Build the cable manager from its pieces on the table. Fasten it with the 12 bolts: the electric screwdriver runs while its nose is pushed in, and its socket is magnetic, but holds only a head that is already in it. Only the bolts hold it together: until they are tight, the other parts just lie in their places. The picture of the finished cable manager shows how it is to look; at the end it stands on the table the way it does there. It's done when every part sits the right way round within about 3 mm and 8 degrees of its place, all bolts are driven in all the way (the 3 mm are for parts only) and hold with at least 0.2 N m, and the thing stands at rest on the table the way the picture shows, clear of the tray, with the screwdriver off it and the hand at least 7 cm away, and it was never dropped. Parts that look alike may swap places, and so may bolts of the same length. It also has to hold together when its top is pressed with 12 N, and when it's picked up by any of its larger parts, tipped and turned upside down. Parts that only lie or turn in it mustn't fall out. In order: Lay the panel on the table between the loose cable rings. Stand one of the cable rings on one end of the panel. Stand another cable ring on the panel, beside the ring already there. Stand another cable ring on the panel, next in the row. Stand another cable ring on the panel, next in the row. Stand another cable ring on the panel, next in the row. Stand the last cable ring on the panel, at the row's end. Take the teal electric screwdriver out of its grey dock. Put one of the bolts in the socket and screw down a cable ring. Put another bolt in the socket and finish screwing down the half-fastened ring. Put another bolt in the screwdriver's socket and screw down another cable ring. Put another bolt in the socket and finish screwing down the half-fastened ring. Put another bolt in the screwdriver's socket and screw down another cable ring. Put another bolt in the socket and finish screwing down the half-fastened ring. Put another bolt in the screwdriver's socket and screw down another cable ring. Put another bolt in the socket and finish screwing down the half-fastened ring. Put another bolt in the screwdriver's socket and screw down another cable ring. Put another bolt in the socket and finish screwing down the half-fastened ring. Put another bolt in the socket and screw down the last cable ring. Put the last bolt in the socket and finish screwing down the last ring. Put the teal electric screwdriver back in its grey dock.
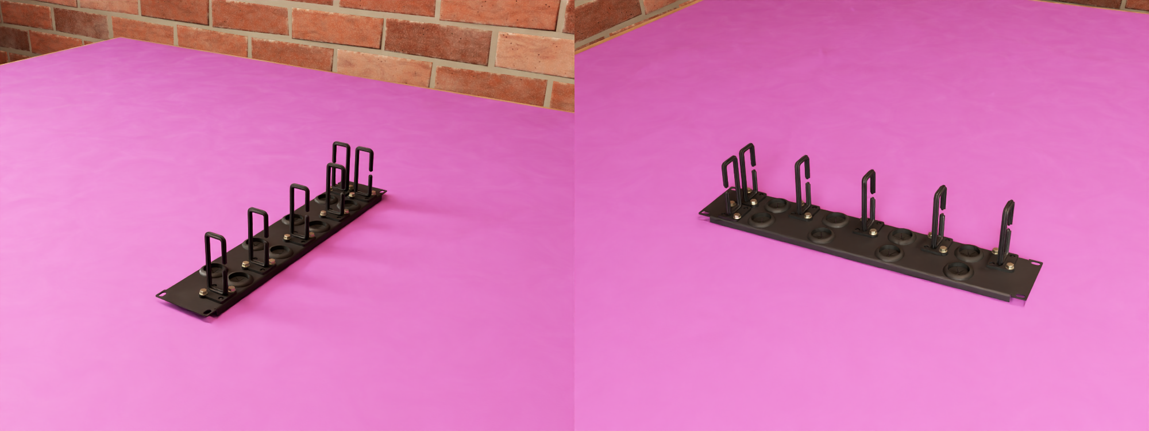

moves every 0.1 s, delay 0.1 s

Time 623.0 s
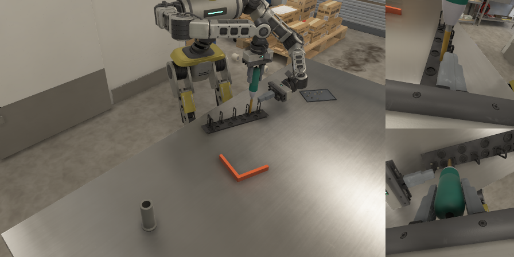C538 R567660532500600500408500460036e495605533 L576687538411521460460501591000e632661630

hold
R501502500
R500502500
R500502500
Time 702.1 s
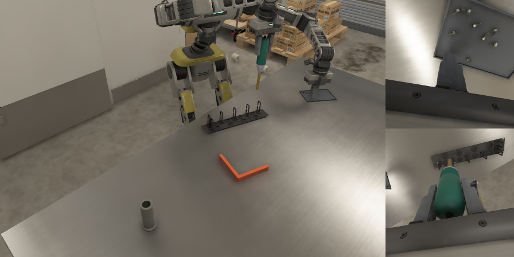C538 R569626523500600500409500459036e501590540 L644700564495600498597506525000e646638638

R500499500 L510507507502506496500
hold
L511505507501507495500
hold
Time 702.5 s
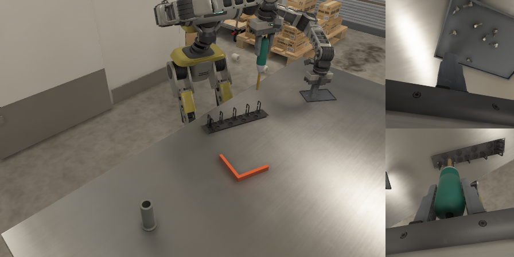C538 R569626523501600500409500459036e501590540 L646701565496600499597504523000e646638637

hold
hold
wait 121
L500499500500495500500
L500498500501487500500
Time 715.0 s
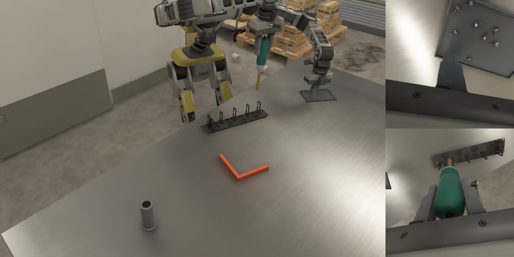C538 R569626523501600500409500459036e501590540 L645701565496600498597504522000e646638638

L500496501501476500500
L500494501501464500500
L500494502502457501500
L500494502502455501514
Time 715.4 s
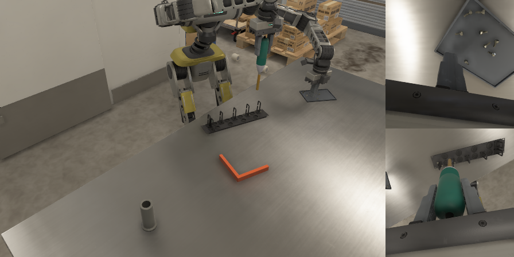C538 R569626523501600500409500459036e501590540 L645699565497600498583503555000e646638638

L499494502502454500507
L499494502502454500500
L499494502501454500500
L499494502501454500500
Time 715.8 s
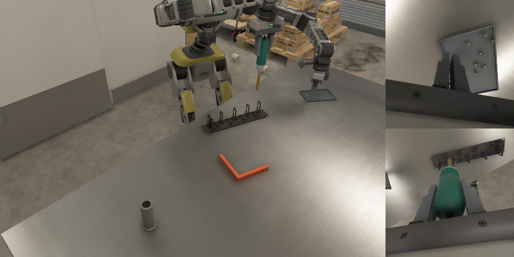C538 R569626523501600500409501459036e501590540 L645696566497600499529502596004e646638638

L500494502502454500500
L500494502502454500504
L499495503501455500500
L499495504501456500500
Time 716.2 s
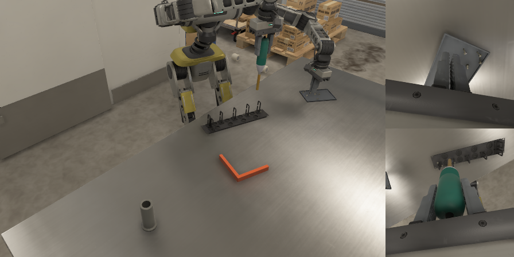C538 R569626523501600500409500459036e501590540 L645694566497600500461499592006e646638639

L499495504501456500500
L499496504501455500503
L499496504501455500500
L499495504501456500500
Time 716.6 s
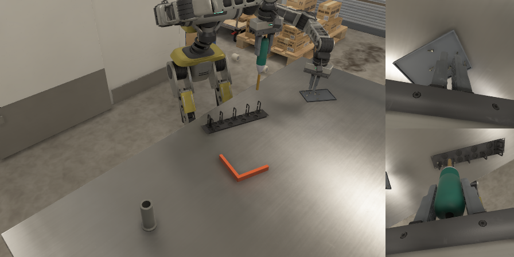C538 R569626523501600500409501459036e501590540 L645692568498600499412498547008e646638641

L499496505501456500500
L499497506501455500500
L499499506501455500500
L499500506501455500505
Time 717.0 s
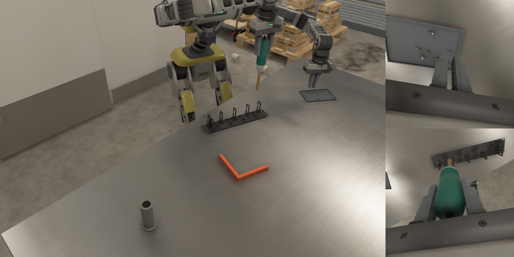C538 R569626523501600500409501459036e501590540 L644690570498600499402498482008e646639643

L499501506501455500500
L499501506500455500500
L500503505500455500500
L500504504501455500500
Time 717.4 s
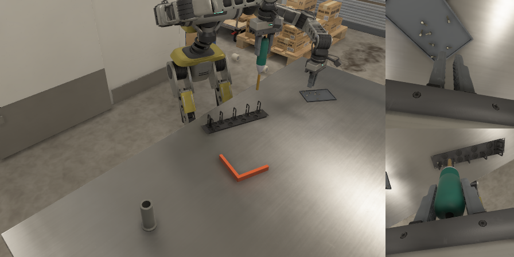C538 R569626523501600500409501459036e501590540 L644690573498600499435498424013e646639646

L500505503501454500500
L500506502501454500500
L500506502500454500500
L500506502500454500500
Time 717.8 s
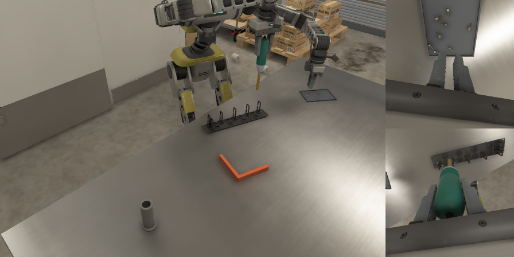C538 R569626523501600500409501459036e501590540 L644693574499600499499499400013e646641647

L500506502501455499500e500501501
L500506501501456499500
L500504501500463500500
R500498501 L499503502500473500500
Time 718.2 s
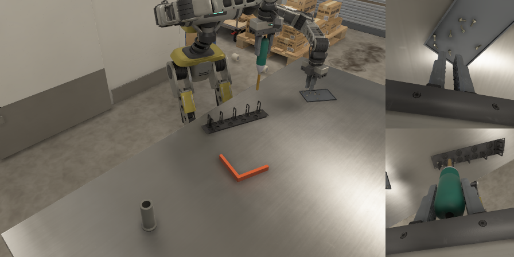C538 R569626523501600500409500459036e501590540 L644695575500600500555500417013e645642647

L499502501500484500500
hold
L500500500500499500500
hold
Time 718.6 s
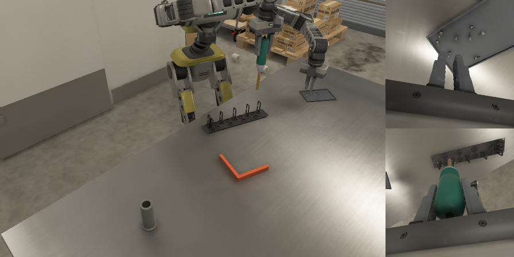C538 R569626523501600500409501459036e501590540 L644696575500600500581500441013e645643648

hold
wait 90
L500503501
L500507501500499500497
L500511501500499500507
